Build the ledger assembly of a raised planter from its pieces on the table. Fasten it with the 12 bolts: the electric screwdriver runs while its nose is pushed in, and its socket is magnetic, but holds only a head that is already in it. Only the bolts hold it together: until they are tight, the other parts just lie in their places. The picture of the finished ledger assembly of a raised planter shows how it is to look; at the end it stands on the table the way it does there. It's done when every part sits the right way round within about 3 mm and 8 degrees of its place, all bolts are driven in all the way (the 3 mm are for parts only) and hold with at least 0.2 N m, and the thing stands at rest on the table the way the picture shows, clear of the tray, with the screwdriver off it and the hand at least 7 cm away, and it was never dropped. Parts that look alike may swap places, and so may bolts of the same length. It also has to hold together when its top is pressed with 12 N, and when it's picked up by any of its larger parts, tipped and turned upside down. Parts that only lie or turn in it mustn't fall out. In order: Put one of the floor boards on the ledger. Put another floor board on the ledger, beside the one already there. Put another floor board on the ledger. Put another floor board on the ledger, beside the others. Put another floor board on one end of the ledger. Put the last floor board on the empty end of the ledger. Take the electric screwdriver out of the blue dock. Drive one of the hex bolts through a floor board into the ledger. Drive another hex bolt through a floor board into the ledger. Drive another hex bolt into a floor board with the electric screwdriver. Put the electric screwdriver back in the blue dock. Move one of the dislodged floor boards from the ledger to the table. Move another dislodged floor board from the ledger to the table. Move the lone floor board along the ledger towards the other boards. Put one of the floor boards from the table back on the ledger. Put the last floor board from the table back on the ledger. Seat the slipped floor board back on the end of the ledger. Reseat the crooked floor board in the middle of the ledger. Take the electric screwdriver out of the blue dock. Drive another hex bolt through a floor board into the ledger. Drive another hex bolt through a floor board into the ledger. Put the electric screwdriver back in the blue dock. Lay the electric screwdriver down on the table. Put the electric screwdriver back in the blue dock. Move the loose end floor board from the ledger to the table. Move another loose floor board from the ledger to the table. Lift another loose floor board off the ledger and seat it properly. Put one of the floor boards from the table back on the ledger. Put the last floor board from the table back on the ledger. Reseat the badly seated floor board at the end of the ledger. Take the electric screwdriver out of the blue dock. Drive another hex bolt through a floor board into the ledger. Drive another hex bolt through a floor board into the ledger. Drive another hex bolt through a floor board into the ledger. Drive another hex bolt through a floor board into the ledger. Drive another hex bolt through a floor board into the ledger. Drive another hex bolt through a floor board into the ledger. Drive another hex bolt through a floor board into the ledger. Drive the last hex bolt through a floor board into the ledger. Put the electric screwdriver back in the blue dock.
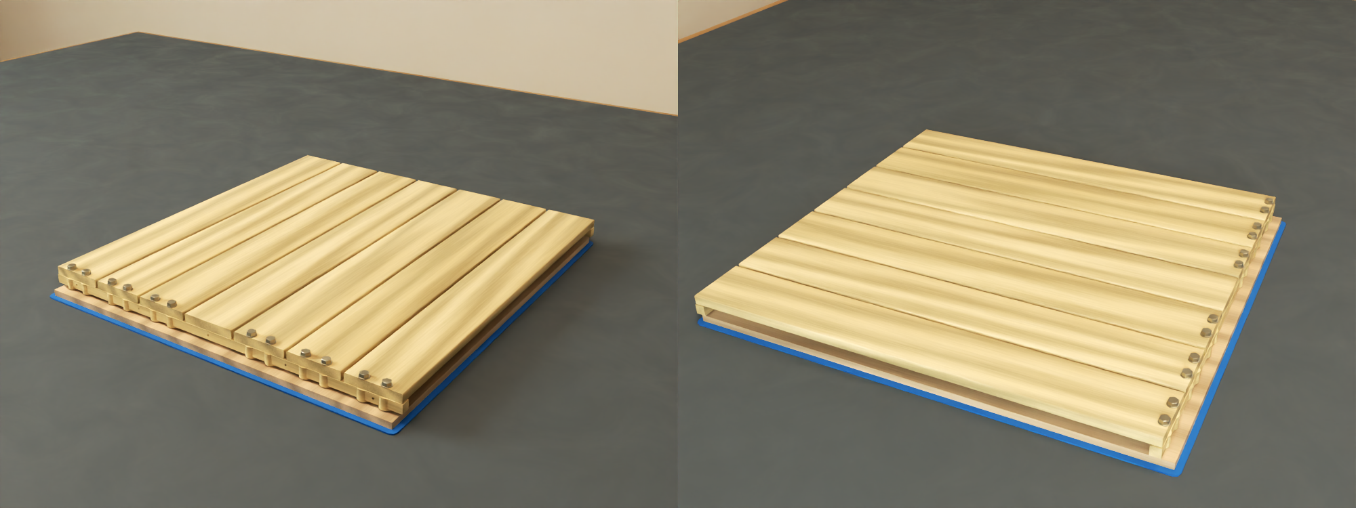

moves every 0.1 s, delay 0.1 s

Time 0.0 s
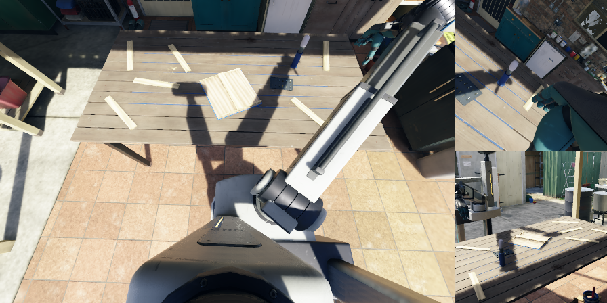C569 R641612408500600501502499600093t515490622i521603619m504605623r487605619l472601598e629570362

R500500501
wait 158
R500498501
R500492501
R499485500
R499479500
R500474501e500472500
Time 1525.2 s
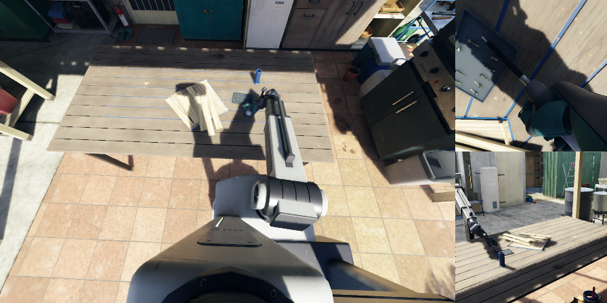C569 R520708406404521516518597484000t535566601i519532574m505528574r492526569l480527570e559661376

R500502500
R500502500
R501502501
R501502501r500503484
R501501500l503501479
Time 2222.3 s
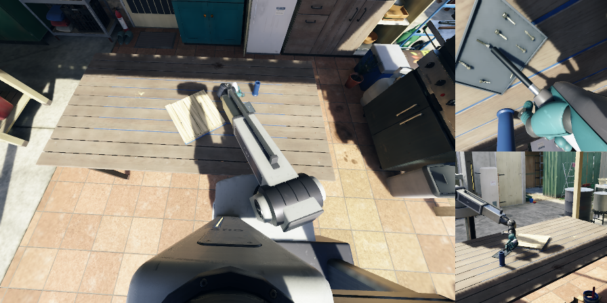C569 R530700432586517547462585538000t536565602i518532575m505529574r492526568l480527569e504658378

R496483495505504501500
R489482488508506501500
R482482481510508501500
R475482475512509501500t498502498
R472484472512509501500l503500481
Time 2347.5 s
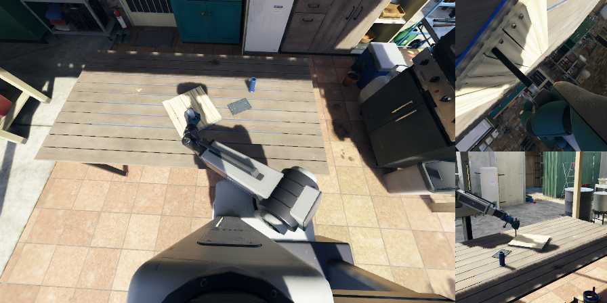C569 R463691388552506585416520550000t535565602i518532575m505529574r492526568l480527569e478667318

R498500503500492500500
R499501502500495500500
hold
hold
Rr500502486
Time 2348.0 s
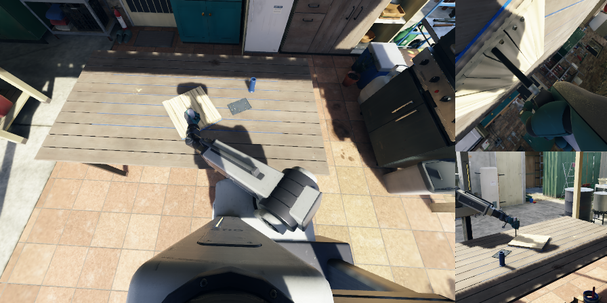C569 R462691389546506589412520544000t535565602i518532575m505529574r491526568l480527569e480666319

R501500501
hold
hold
Rl503500483
hold
R500500502500497500500
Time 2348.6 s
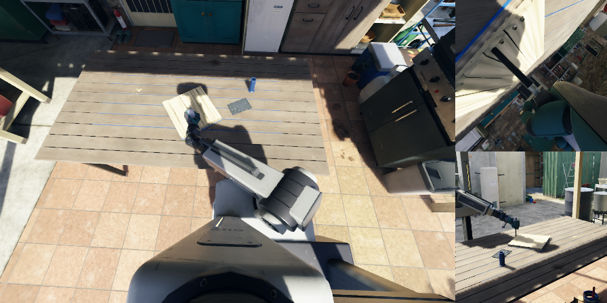C569 R462691388546506589412520544000t535565602i518532575m505529574r491526568l480527569e480666319

R499500502500494500500
R498500502500493500500
R498500502500492500500
R499500502500494500500
R500500501500497500500
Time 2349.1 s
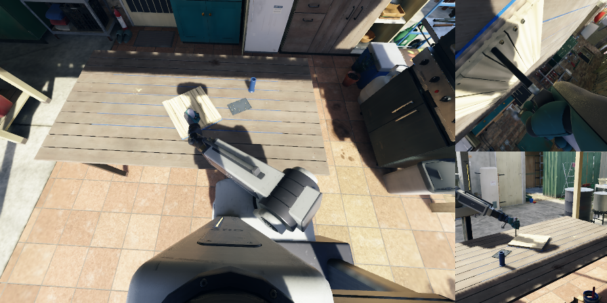C569 R460691389535506593408521533000t535565602i518532575m505529574r492526568l480527569e484666319

Rl502500483
Rr500502486
hold
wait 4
R500500501500498500500
R499499502500495500500
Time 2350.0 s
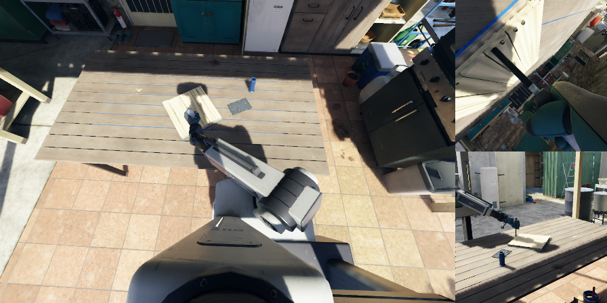C569 R460691389532506594407521530000t535565602i518532575m505529574r492526568l480527569e485666319

R499499503500493500500
R498499503500492500500
R499499502500493500500
Rl503500483
hold
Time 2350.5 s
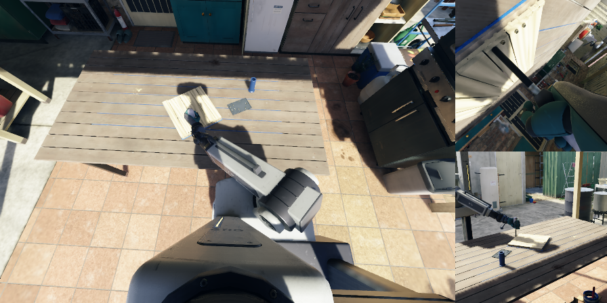C569 R459691390523506597404521521000t535565602i518532575m505529574r492526568l480527569e489666321

hold
Rl502500483
hold
hold
hold
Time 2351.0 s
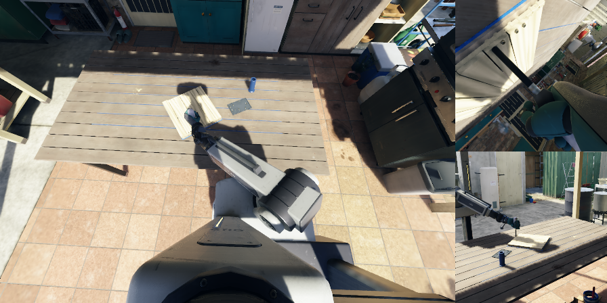C569 R459691390523506597404521521000t535565602i518532575m505529574r492526568l481527569e489666321

hold
R501499502500499500500t499501499
R499499502500496500500
R498499501500493500500
R498499501500491500500r499502486
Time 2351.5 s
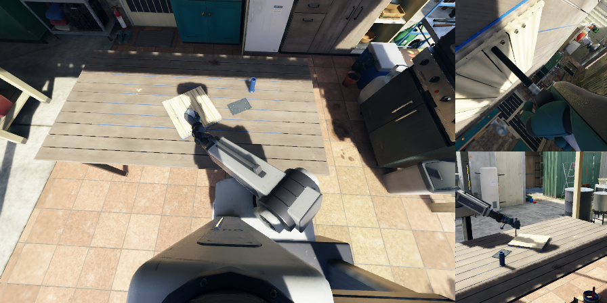C569 R458691390516505599403521515000t535565601i518532575m505529574r492526568l481527569e491666321

R498500501499492500500
hold
Rl502500483
hold
hold
Rl502500483
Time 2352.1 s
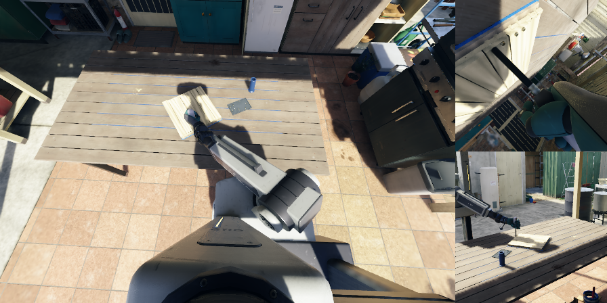C569 R457691390511506599403521510000t535565601i518532575m505529574r492526568l480527569e493666322

hold
Rt499502499
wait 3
Rt499502500
hold
R501499501
R501498501
R501497501
R501496501
R501495501t499502498
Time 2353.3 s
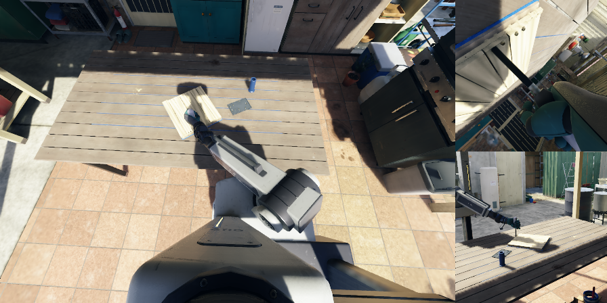C569 R457690390511505599403521510000t536565602i518532575m505529574r492526568l480527569e493665322

R501495501
R501496501
hold
Rt499502499
hold
Rr500502486
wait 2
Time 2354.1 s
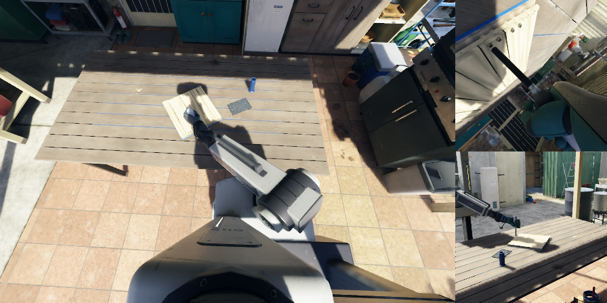C569 R457689390511506599403521509000t535565601i518532575m505529574r492526568l480527569e493664322

hold
Rl503500483
hold
hold
Rl502500483
hold
hold
hold
hold
hold
Rr499502486
hold
hold
hold
hold
hold
hold
hold
hold
Rl502500483
Rr500502486
hold
hold
hold
hold
hold
hold
Rt498502499
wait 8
R502499501500502500500t499502499
R504499500500509501500
R507500500500515501500
R508501499499518500500
R509501498499519500500
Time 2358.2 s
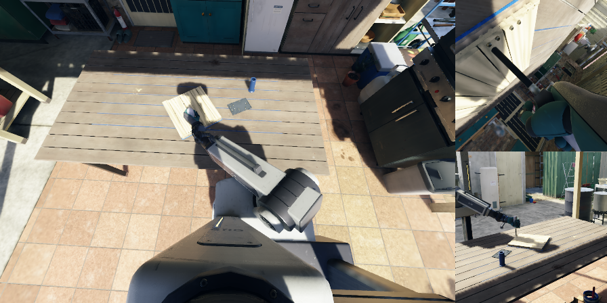C569 R459689390525505597405520524000t535565601i518532575m505529574r492526568l480527569e487665320

R509501497499519500500r499502486
R508500497499519500500
R507499497499519500500
R507499496499519500500
R506499496499519500500
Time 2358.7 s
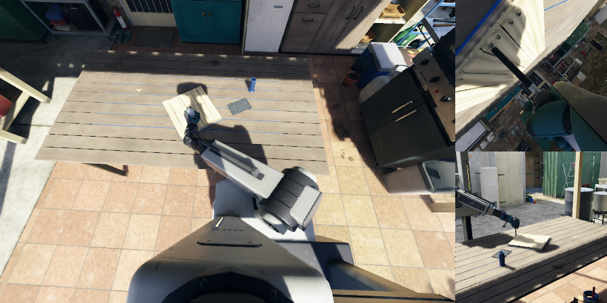C569 R464689387556506582418520554000t535565601i518532575m505529574r491526568l480527569e475665318

R505499496500519500500
R505499495500519500500
R505499494499519501500r500502486
R505499493499519501500
R504499493500519500500
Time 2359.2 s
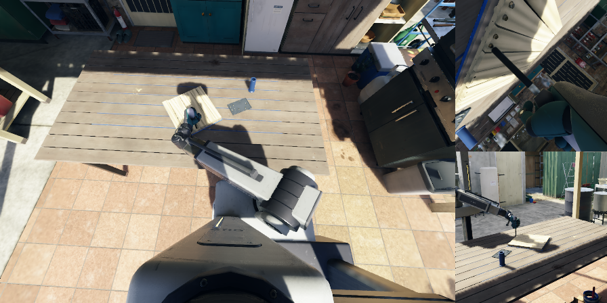C569 R468689383581506559441520578000t535565601i518532575m505529574r492526568l480527569e461666321

R504499494500519500500
R504499496500516500500
R502499498500510500500
Rl503500483
hold
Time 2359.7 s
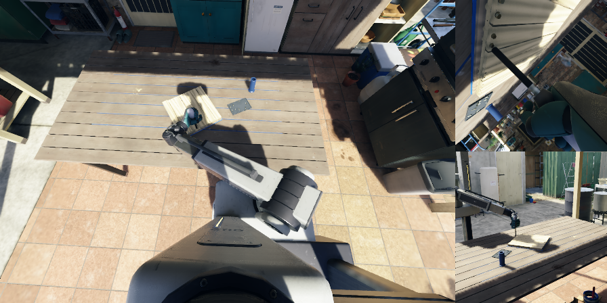C569 R470689380593505536463520591000t535565601i518532575m505529574r492526568l480527569e453667325

R501499501499500501500
hold
Rl502500483
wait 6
R501500501
R501502501
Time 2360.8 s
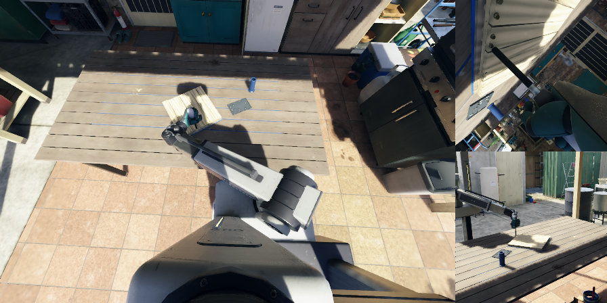C569 R470689380593506536463521591000t535565601i518532575m505529574r492526568l480527569e453666325

R501504501
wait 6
Rl502500483
hold
hold
hold
hold
Rr499502486
R501500501
hold
R501500501
hold
R501500500
R501501500r500502486
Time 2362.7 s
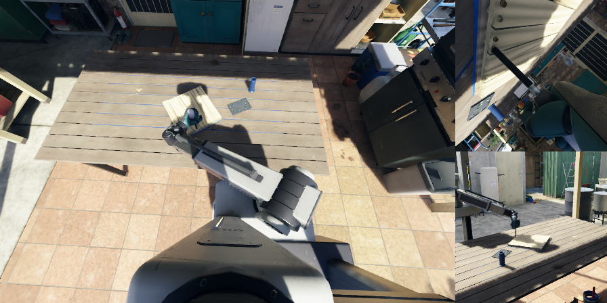C569 R470690380593506536463521591000t535565601i518532575m505529574r491526568l480527569e453668325

R501501501
R501501502
R501500501
Rt499503499
hold
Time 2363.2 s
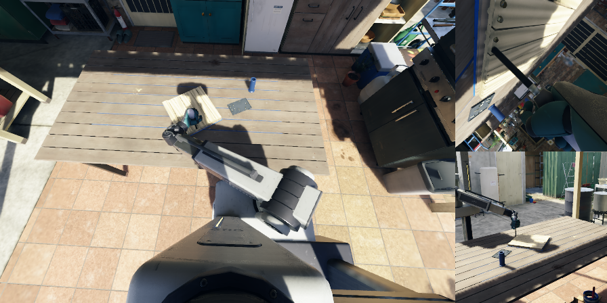C569 R470690380593506536463521591000t535566602i518532575m505529574r492526568l480527569e453668325

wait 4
Rt499502499
hold
R500500502
R500500502500501500500
R501500500500503500500
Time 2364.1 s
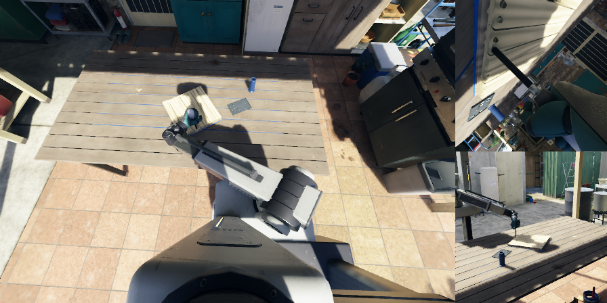C569 R470690380593506535464521591000t535566602i518532575m505529574r492526568l480527569e453668325

R501500499500504500500
R501500499500505500500
R501500499500504500500
hold
R502500501500499500500
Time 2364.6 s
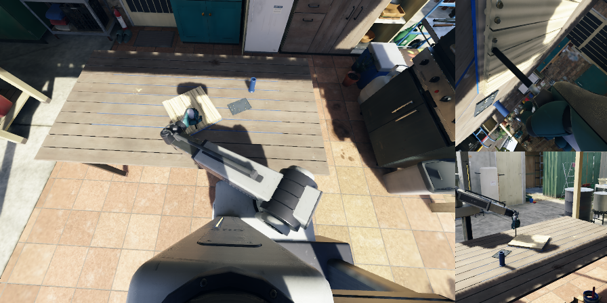C569 R470690379595506530470520593000t535566602i518532575m505529574r492526568l480527569e450668327

R502500502500497500500
R501500503500496500500
R500500503500495500500
R500500503500495500500
R500500503500495500500
